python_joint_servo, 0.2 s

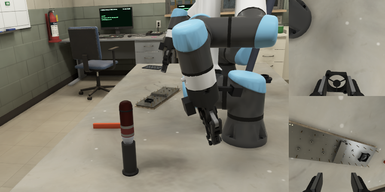R joints 30 -1 132 152 84 31, 388 -45 147, 26 27 -93, -4 96 27, 48. L joints -84 -19 137 104 101 -64, 177 658 130, -21 -21 -96, -32 94 -13, 32. Camera 210 1367 463, 19 -93 -31, -98 -18 -5
right.servo_j([0.529, -0.013, 2.296, 2.661, 1.472, 0.548])
right.gripper.move(0.048)
left.servo_j([-1.458, -0.335, 2.387, 1.818, 1.760, -1.123])
left.gripper.move(0.032)

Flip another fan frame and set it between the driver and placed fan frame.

right.servo_j([0.522, -0.107, 2.407, 2.826, 1.437, 0.426])
left.servo_j([-1.329, -0.355, 2.341, 1.605, 1.791, -1.069])
left.gripper.move(0.030)
